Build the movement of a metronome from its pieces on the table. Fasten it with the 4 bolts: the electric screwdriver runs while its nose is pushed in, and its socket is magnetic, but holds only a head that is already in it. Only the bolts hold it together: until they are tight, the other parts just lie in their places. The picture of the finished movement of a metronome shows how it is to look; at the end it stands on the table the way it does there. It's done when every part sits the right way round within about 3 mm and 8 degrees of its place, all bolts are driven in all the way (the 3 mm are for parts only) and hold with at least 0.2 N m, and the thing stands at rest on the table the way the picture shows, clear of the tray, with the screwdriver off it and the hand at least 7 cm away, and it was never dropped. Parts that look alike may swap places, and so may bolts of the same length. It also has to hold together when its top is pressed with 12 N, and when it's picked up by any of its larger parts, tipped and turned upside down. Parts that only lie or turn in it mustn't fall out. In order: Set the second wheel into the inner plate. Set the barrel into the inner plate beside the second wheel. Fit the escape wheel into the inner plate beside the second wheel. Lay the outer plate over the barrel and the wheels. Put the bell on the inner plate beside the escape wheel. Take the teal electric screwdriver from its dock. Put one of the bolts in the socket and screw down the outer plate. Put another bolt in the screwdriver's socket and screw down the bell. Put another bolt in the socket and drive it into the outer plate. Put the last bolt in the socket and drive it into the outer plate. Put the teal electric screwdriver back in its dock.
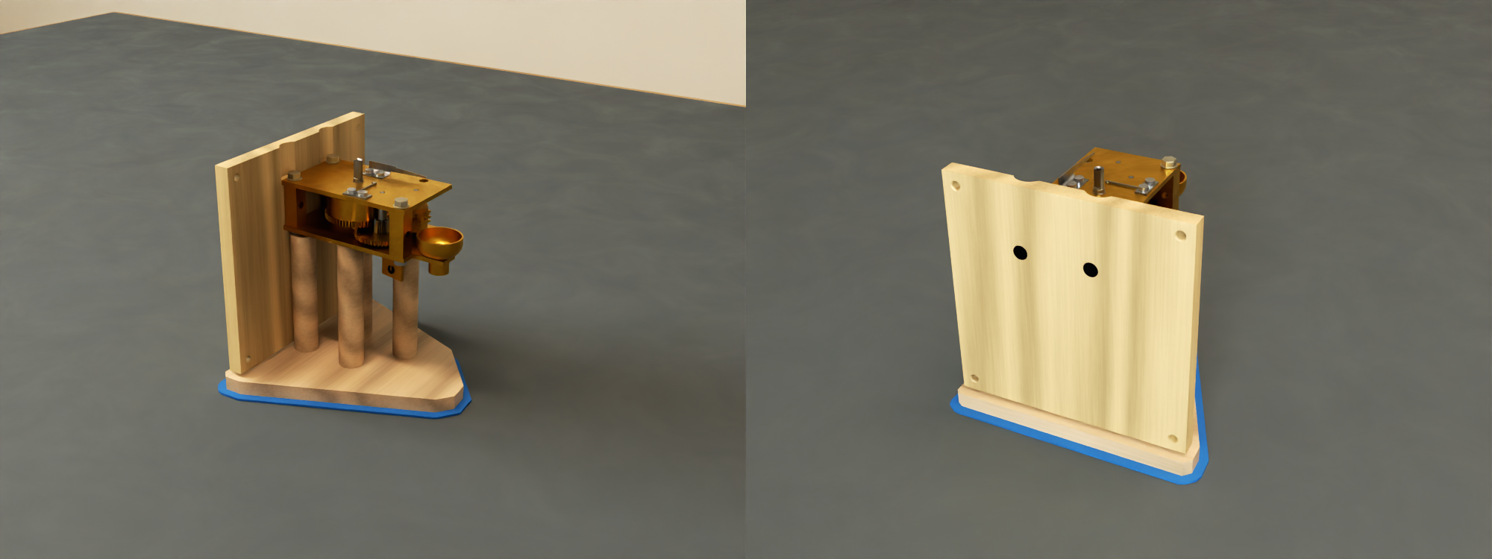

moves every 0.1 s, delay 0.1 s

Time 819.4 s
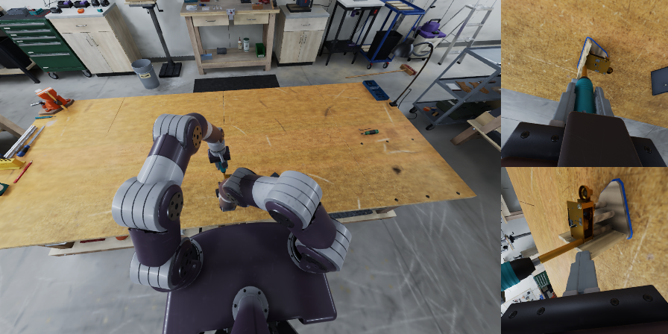C557 R463709357478564574518577439000e494607300 L464682365500600500598500521030e458574318

hold
R500505500
hold
L501502498
L501499498
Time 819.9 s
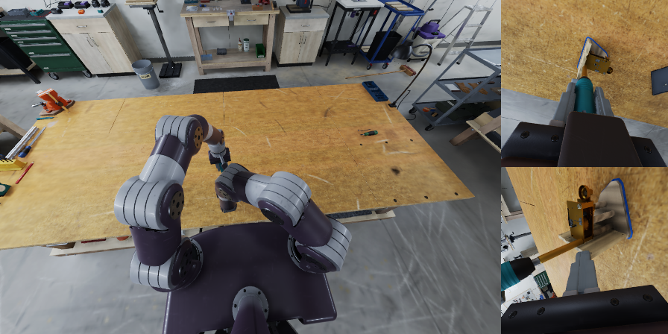C557 R463712357478563574518577439000e488608304 L464685365500600500598500521030e458576319

L501496498
L500493499
L501488500
L502482500
R500503500 L503480499
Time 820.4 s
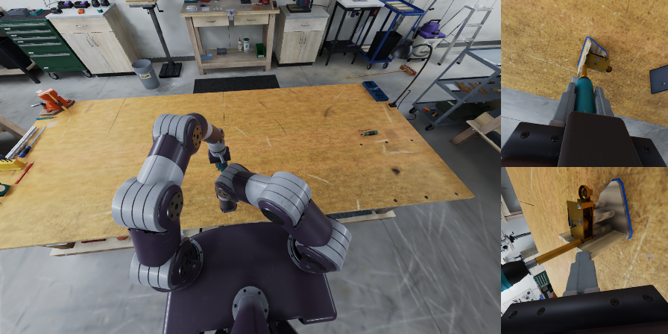C557 R463711356478564574518577439000e488608304 L465682365500600500598500521030e458574318

R500499500 L503480499
R501493498 L503482500
R502486495 L503487500
R503485493 L503491498
R502491495
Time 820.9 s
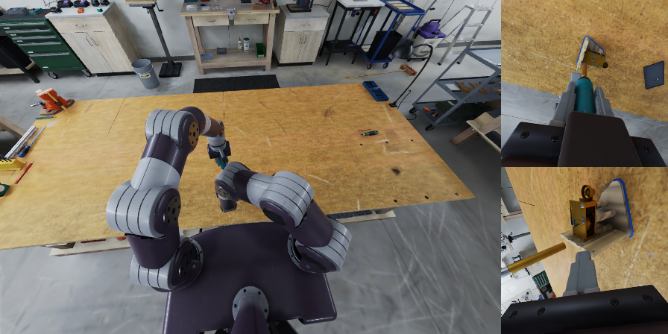C557 R463709355478564573518576438000e489604303 L466673364500600500598500520030e459568314

hold
hold
hold
hold
hold
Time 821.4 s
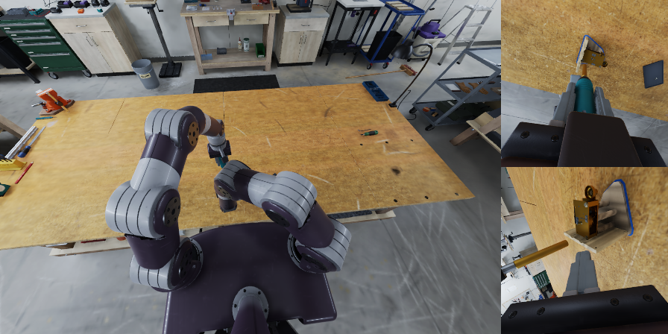C557 R464707354478564573518576438000e489602302 L466673364500600500598500521030e458568314

hold
hold
hold
hold
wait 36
R501497497
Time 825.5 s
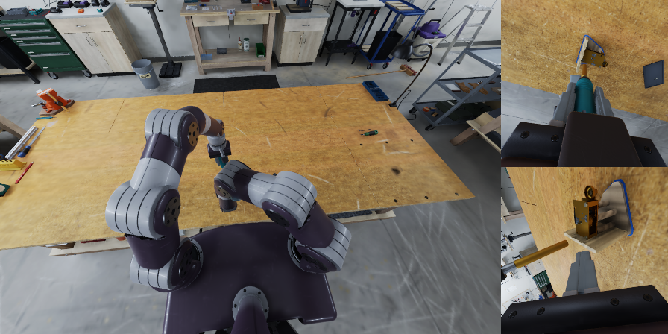C557 R463707354478564573518576438000e489602302 L466673364500600500598500521030e458568314

R502494495
R507492495501498501500
R514492496502496501514
R522492501504494502512
R530494506507491502500
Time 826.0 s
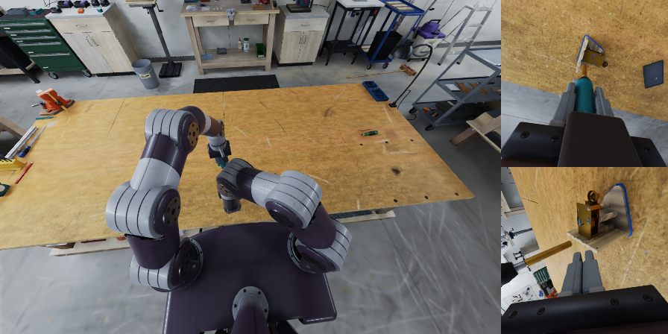C557 R467704353474563573520578440014e491600302 L466673364500600500598500521030e458568314

R534498515510489503500
R534501523512489503500
R536505527511491499500
R540507526509493494500
R547509519503495487500
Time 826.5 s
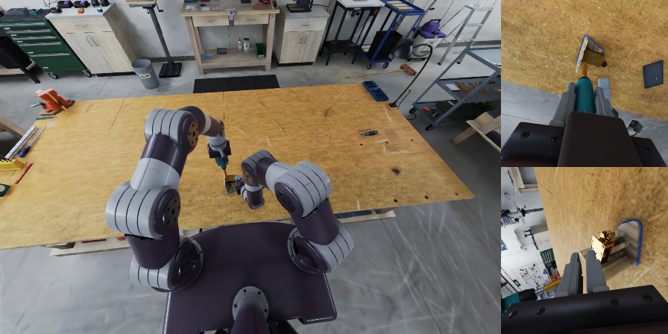C557 R484705363461550577528586458012e506606314 L466673364500600500598500521030e458568314

R554510510497497481500
R557509501490498476500
R558510495485498474500
R555512495481496474500
R550516498479495477500
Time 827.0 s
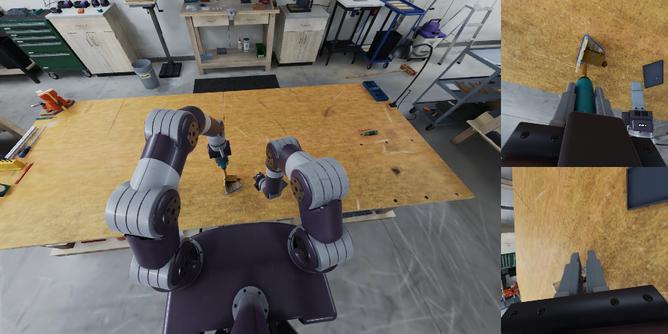C557 R512710365478572566560564451012e524601323 L466673364500600500598500521030e458568314

R546522501478493480500
R543527503477491482500
R540529503476489485500
R538529502475488488500
R534529502476488492500
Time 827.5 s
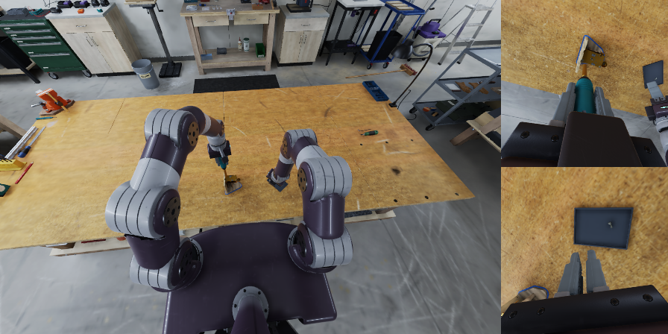C557 R535724366497595530582520447012e537600331 L466673364500600500598500521030e458568313

R528528502479488495500
R522524500484491498500
R515519498489494499500
R506513498494497500500
R501507498
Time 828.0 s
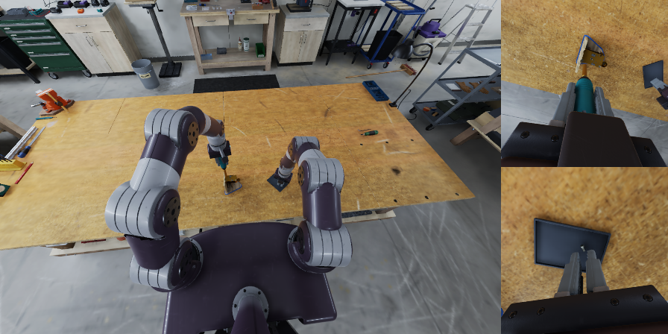C557 R547737367500600500591500458012e545614337 L466673364500600500598500521030e458568313

hold
R499500499
hold
hold
hold
hold
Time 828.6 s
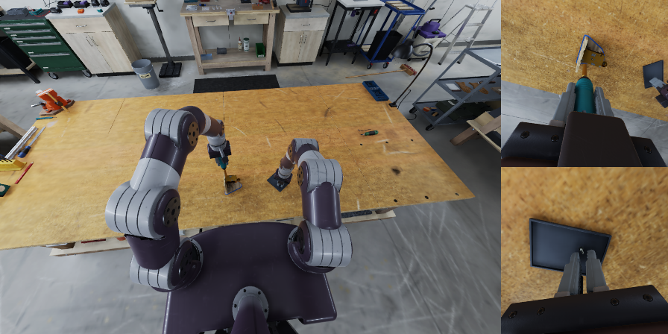C557 R547738367500600500591500459012e546617338 L466673364500600500598500521030e458568313

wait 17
R500499499500499500500
R500500499500496499500
R500501498501494499500
R499502498501495500500
R499502499
R500502500
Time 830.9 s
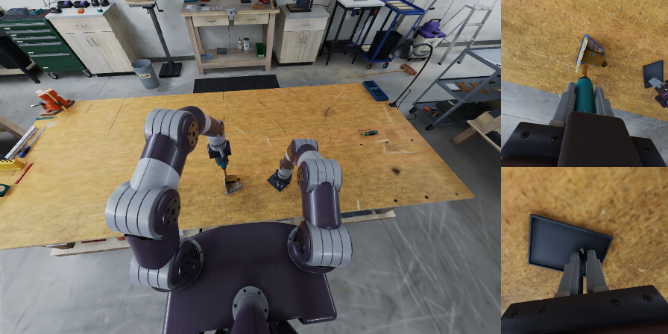C557 R547739366500600500594500465012e546618338 L466673364500600500598500521030e458568313

R500502500
R500501499
R499501498
R499501498
R500499499
hold
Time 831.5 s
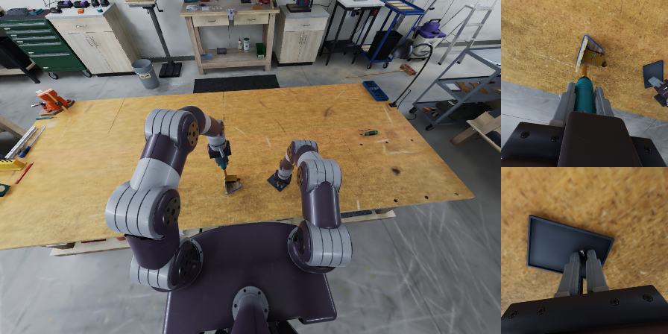C557 R547740367500600500594500465012e546619338 L466673364500600500598500521030e458568314

R499499499
hold
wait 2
R500499499
hold
R500499498500500500496
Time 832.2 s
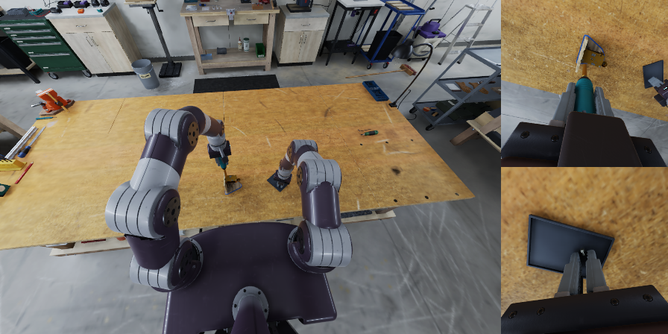C557 R547740367500600500594500465012e546619338 L466673364500600500598500521030e458568313

hold
R499499499500500500497
hold
hold
R500499499
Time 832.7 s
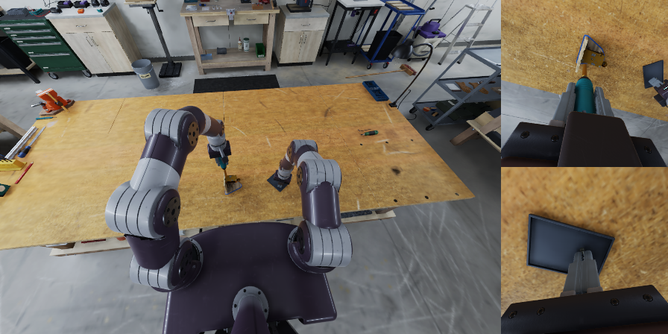C557 R547740366500600500594500465002e545619338 L466673364500600500598500521030e458568313

R500498499
R500496499500500500504
R499494499
R499491499
R499489499
R499487499
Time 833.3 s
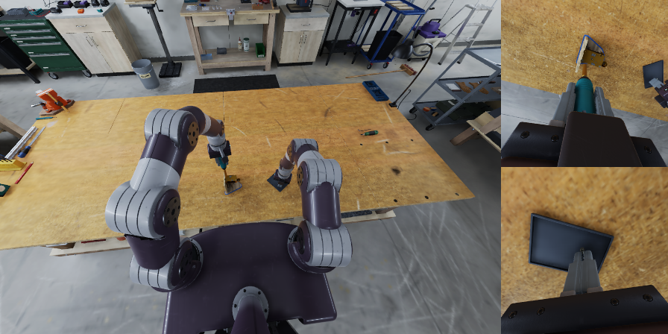C557 R546738366500600500594500465002e545617338 L466673364500600500598500521030e458568313

R499486499
hold
hold
R500499499
hold
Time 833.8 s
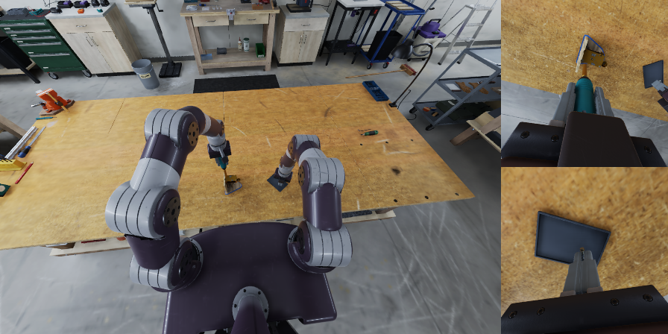C557 R546734366500600500594500465002e545613338 L466673364500600500598500521030e458568313

hold
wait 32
R500499499500501500490
R499498499500503500500 L501499498
R498497499501508501500 L503499498501501498500
R497496499501516503500 L505500498501501497500
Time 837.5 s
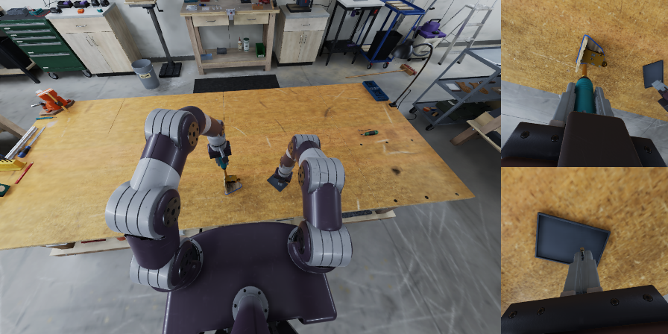C557 R546733366500600500592500462002e545612338 L467673364500600500598500520030e458568313

R496496499501524504500 L507499499501501496500
R494497499501532506500 L510500499501502495500
R493497498500538507500 L511500499502502494500
R492497499499541508500 L512500499502502494500
R492496500499540508500 L512500499502502494500
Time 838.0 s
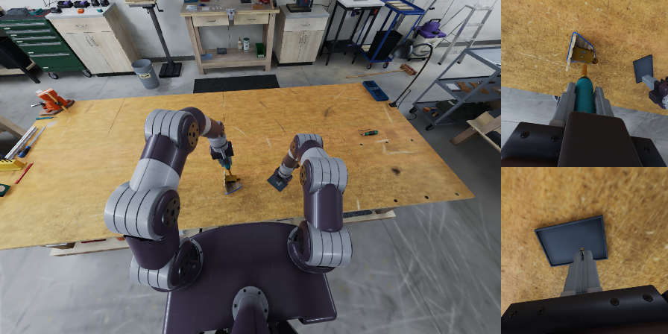C557 R543732366492600504560508420002e547611337 L471673364509600502598491518030e458568313

R492497500498540509500 L511501499502502494500
R492497500496540509500 L511501499501502494500
R491497500495540510500 L512502498501502493500
R491497499494540510500 L512503498501502493500
R492497499494540510500 L511503498502502494500
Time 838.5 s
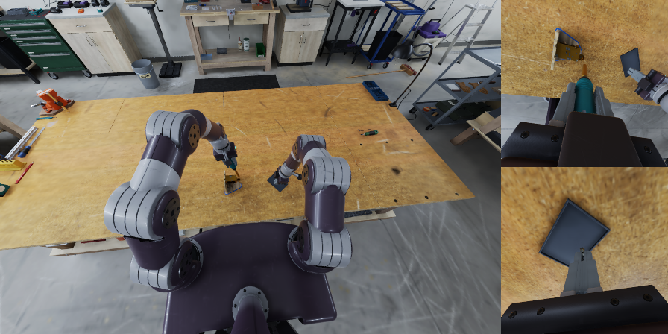C557 R539731367480598508489506401002e548610335 L478675364520598504597480514029e458569313

R493497499493539511500 L510502498502501494500
R492498499491539511500 L511502498501502494500
R492498499490538512500 L511502498501502493500
R491497499489538512500 L511503499501502493500
R492497499489537512500 L509503499501501494500
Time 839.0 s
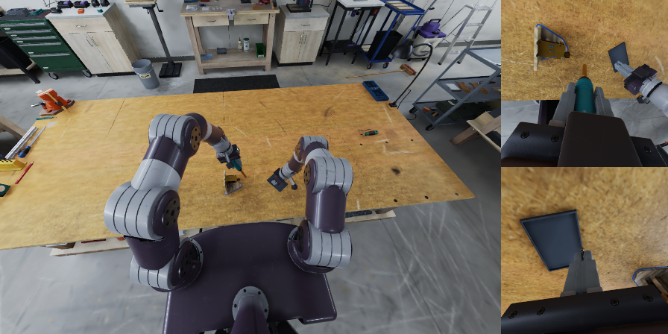C557 R535730367468594512428484433002e551611335 L484677364531595505594469510029e458571313

R492497499487537512500 L508504498501501494500
R492496498486538513500e505501507 L507506498501501493500
R492496498485537513500 L505507499500501493500
R492497499485536513500 L505507500500500494500
R492496500483536513500 L505507499501500494500
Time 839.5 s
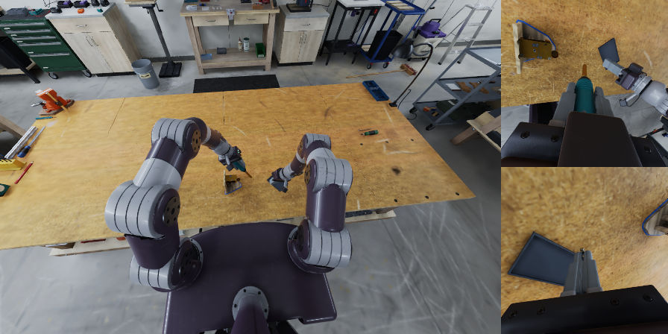C557 R531728367457589515410457498002e553611337 L488680364541591505591458508029e457575315

R492497499482535513500 L505508499501501494500
R492496498482534513500 L505507498501501493500
R491496498481534514500 L505507499501500493500
R492496499480534514500 L505507498501500494500
R492497498478533514500 L506507498500500494500
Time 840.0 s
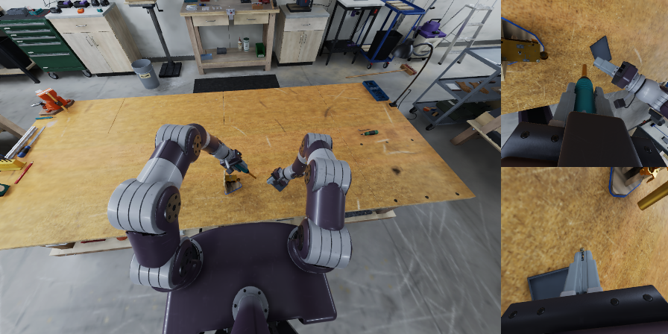C557 R527727367447583517442450564002e555612338 L491685364551586506585448507029e456581316

R493496499478533514500 L507507498500501494500
R493496499478531514500 L506508499500501494500
R493496499479528513500 L507509499500500494500
R494496500482522510500 L508510499500500496500
R496498499488515507500 L508510499501500497500
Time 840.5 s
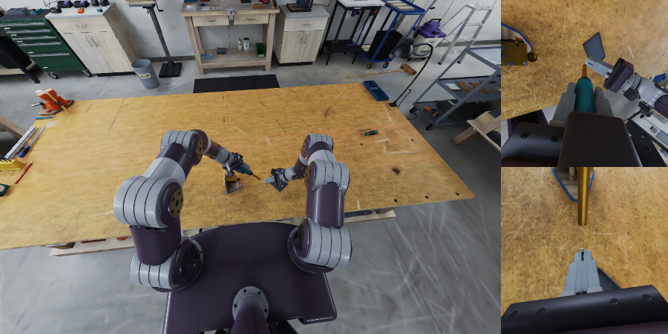C557 R523726366437576518498475597002e557614339 L495690364560580505580440507029e455588318

R497498498493509505500 L508510500
R499499498497504502500 L506507500
L503503500
R500498499500500500500 L501500499
R499498499
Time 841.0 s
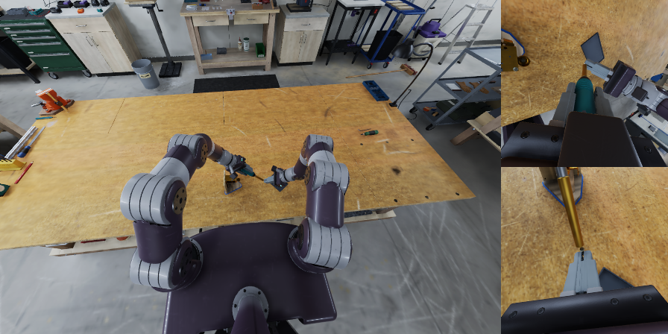C557 R523725366435574518510485598002e558615340 L498694364561579505579439506029e457593320

hold
hold
hold
hold
hold
hold
L499498499
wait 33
L500499500
L500500501
L501501500
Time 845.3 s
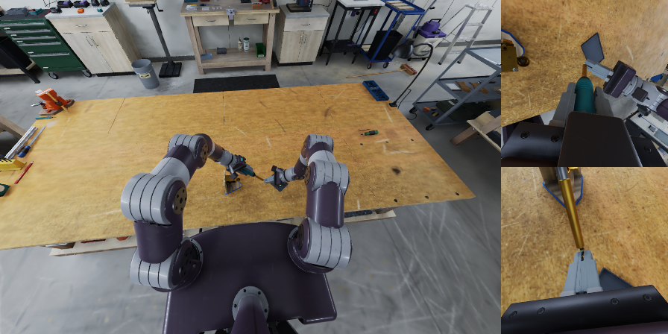C557 R523725366435574518510485598002e558615340 L499694364561579505579439506029e457593320

L501501500
L502500499
L501500499
hold
hold
hold
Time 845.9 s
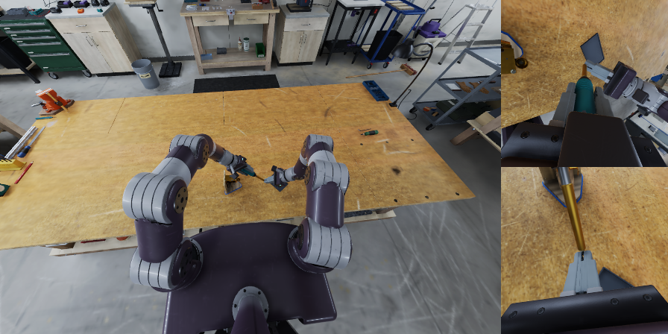C557 R523725366435574518510485598002e558615340 L499695365561579505579439506029e458594320

hold
L500499499500500500500
L500499499499501500500
L500499498499501499500
L500499498500500498500
L500499498501499499500
L500499499501499500500
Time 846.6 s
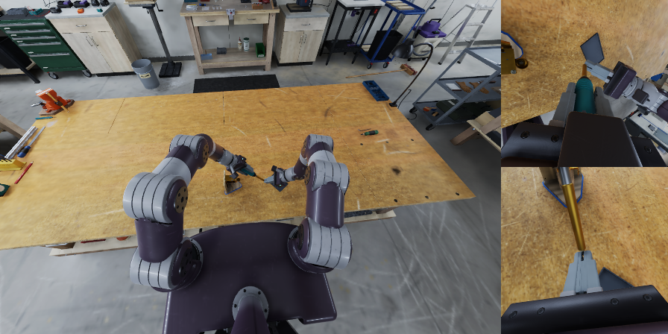C557 R523725366435574518510485598002e558615340 L499695365561579505578438506029e457594320

hold
L500499499501502501500
L500499499508511502500
L500500499516522501500
L500499499521528501500
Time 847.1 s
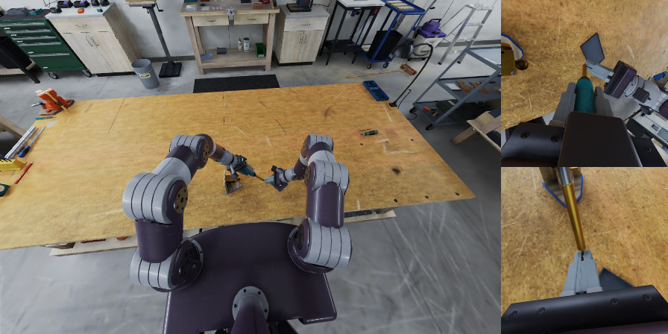C557 R523725366435574518510485598002e558615340 L499695365561579505579439499029e458594320

L500499499522528501500
L500498499522528502500
L500498499523528502500
L501499499522528502500
L501499499522528503500
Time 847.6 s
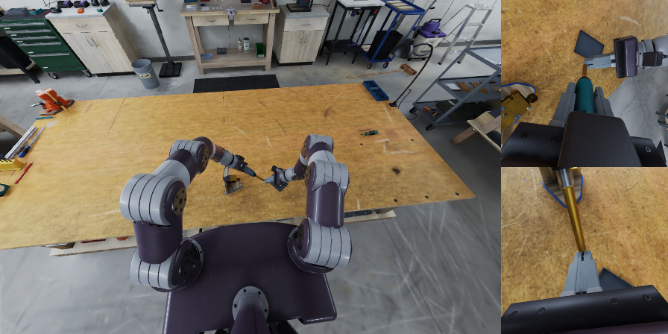C557 R523725366435574518510485598002e558615340 L500695365561579505565454439029e457596317

L501500499522528502500
L500499499520526501500
L500499499510514500500
L500499499499497499500
L501499499492489499500
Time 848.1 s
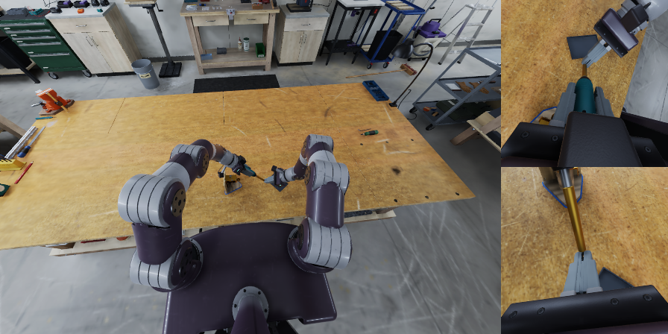C557 R523725366435574518510485598001e558615340 L500695365561579504531481407029e457599316

L500499499491488499500
L500499499494492499500
hold
hold
hold
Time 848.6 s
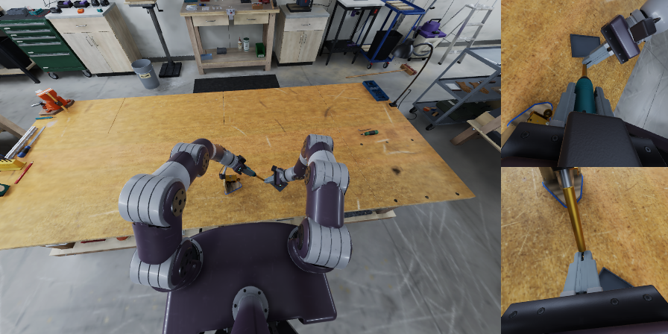C557 R523725366435574518510485598002e558615340 L500695365561579505544471415029e457598316

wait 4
R499499499500500500514
hold
L500499499
hold
hold
hold
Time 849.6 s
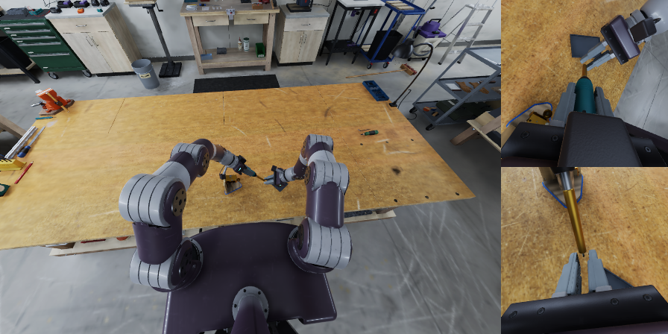C557 R523725366435574518510485598016e558615340 L500696365561579505544471415029e457598316

hold
R501501499
R503504499
R504506499
R504506499
R504505499
R503504498
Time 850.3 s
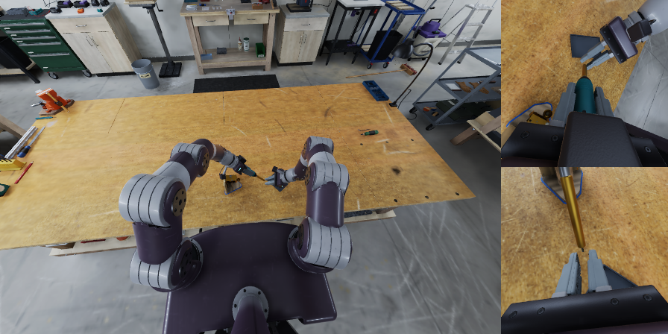C557 R524728366435574518510485598016e559618339 L500696365561579505544471415029e457598316

R501502499
hold
hold
hold
hold
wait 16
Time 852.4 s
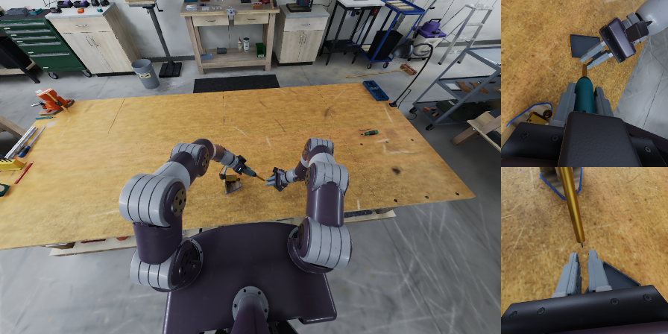C557 R525729366435574518510485598016e560619339 L500696365561579505544471415029e457598316

hold
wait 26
L499498499
R498498498 L497495499499497501500
R495495497500501500500 L493490500497494503500
R487490494499502500500 L488481501492488507500
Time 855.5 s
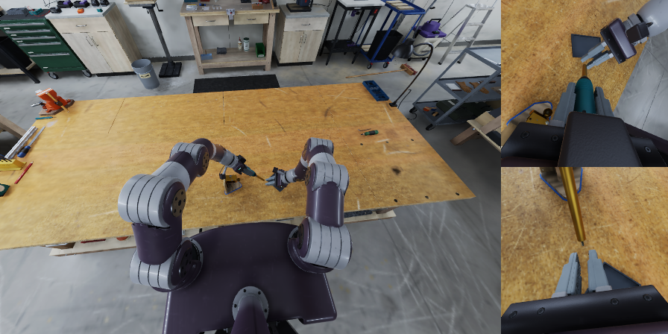C557 R524729366435574518511485598016e559619339 L500695365560580505547471417029e457597316

R478486493499503500484 L483474501488482511500
R465483492498505500500 L476468503485474515500
R456481491498506501500 L470466504484468518500
R452480490498506502500 L464469506485464519500
R452479490498506503500 L461474507486461519500
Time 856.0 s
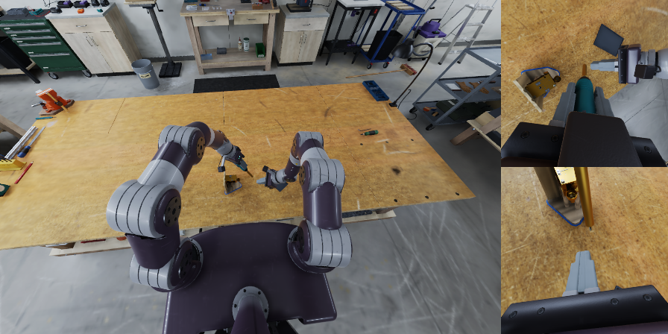C557 R509721363436574521519488598000e548611340 L488681367536593506583471452029e458580315

R452479490498506503500 L460482508488461518500
R450478490498506504500 L460488508491462517500
R449478490498506506500 L466497506494469515500
R448478490498507507500e458488490 L473504504496477511500
R450480489498507507500 L483508502498487506500e498512507
